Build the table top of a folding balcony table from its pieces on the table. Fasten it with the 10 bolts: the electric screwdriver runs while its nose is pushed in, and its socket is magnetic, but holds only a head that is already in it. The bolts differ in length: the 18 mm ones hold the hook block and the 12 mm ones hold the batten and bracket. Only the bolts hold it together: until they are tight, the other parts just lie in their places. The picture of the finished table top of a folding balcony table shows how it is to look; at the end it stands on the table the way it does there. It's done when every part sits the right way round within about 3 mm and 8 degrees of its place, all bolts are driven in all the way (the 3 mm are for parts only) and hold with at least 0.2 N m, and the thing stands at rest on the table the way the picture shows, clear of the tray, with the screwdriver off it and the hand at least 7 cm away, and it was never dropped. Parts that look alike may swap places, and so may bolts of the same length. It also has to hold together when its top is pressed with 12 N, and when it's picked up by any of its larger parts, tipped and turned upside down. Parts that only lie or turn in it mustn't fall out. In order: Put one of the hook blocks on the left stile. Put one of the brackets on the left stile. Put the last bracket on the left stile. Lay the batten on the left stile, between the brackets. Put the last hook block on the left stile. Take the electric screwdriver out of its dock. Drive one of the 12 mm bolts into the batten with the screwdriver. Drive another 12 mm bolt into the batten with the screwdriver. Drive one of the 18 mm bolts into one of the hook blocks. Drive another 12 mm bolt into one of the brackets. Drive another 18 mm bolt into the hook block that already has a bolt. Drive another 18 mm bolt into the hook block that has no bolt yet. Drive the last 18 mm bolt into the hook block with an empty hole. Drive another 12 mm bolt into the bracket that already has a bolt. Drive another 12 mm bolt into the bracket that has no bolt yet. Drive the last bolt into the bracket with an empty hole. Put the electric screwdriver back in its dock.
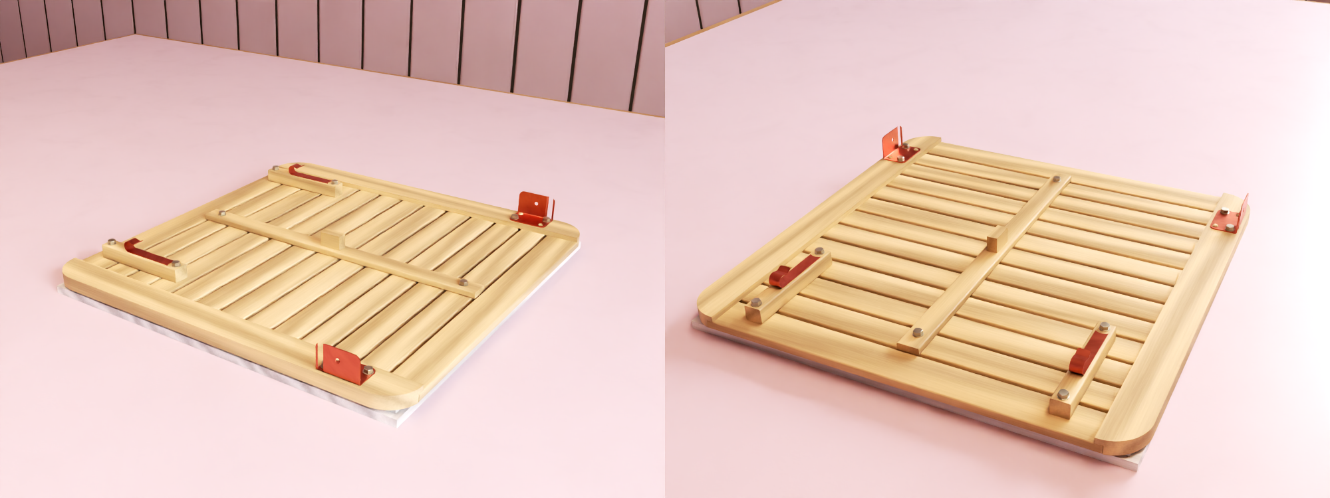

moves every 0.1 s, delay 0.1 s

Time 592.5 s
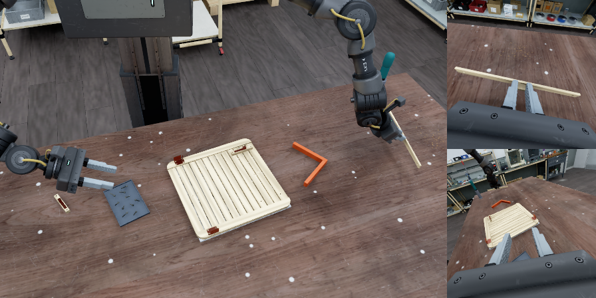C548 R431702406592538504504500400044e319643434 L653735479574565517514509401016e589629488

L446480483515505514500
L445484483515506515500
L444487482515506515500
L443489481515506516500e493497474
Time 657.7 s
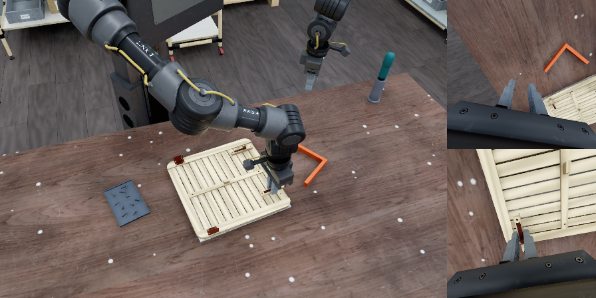C548 R540740424500600501458499591011e486645413 L575705507500600500466500406027e599610556

R500512500
R500507500
R499503500
hold
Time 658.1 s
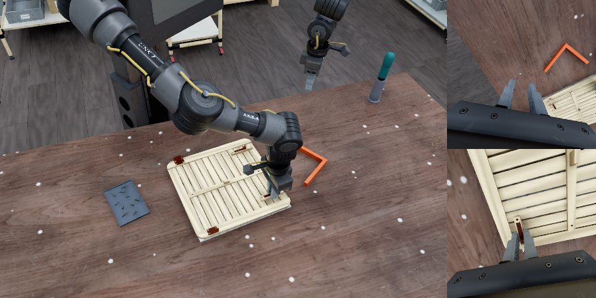C548 R540745424500600501460499592011e486648415 L574705507500600500466500406027e599610556

hold
hold
hold
hold
R500500500
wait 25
R499501500
R499502501499500500500
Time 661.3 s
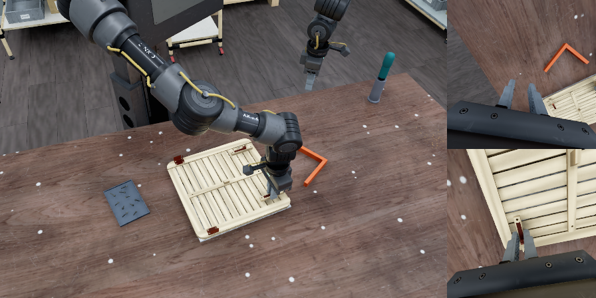C548 R540745424500600501460499591011e486648415 L574705507500600500466500406027e599610556

R499503501
R499503501
R499503501
R500503501
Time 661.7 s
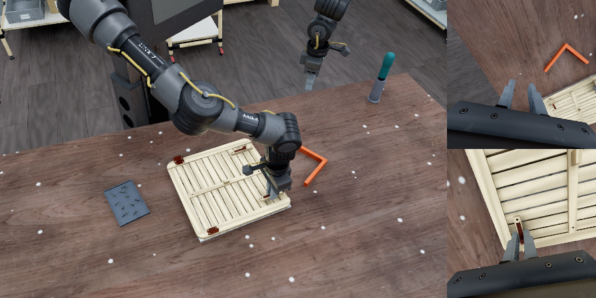C548 R540746424500600500460500591011e486649416 L574705507500600500466500406027e599610556

R500503500
R500503500
hold
hold
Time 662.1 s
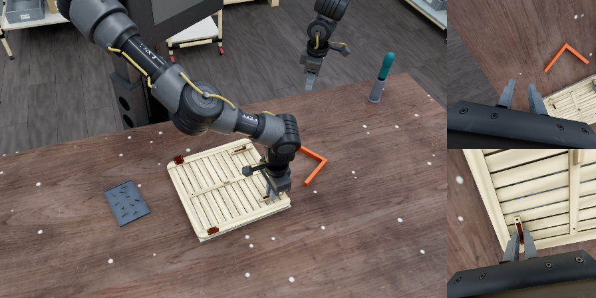C548 R540747424500600500460500591011e486649416 L574705507500600500466500406027e599610556

hold
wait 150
R500501500500500500514
R500501500500500500511
hold
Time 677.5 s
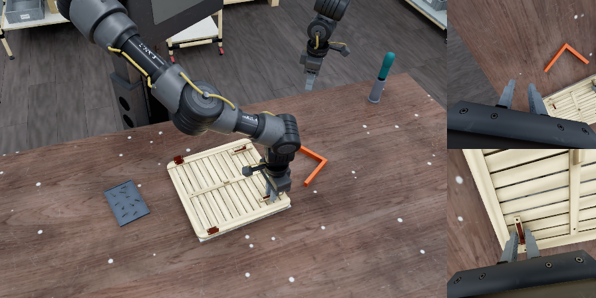C548 R539748424500600500460500591025e486650417 L574705507500600500466500406027e599610556

hold
R500498500 L501500500500500500532
R500493500 L505499503
R499487500e500490492 L511498506
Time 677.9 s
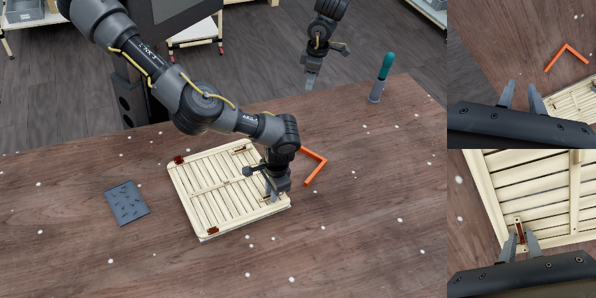C548 R540747424500600500460500591022e486649416 L575705507500600500466500406030e599610556

R498477500500499500500 L520496510500499500500
R496469499500496500500 L529494515500497500500
R492462497500488500500 L538491519500495500500
R487461496500480501500e491471473 L544488521500493500500
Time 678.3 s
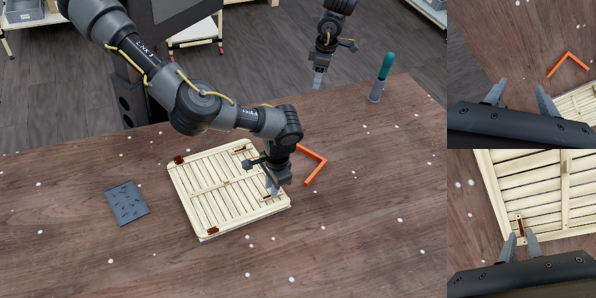C548 R539738424501600500456500590022e485645412 L583703511500600500468500405059e600609562

R482463494501473501500e490466472 L547486523500492500500
R478469492501469501500 L547485525500490500500
R476474491500466501500 L548484525500489499500
R475478492500465500500e485473478 L549483525500488499500
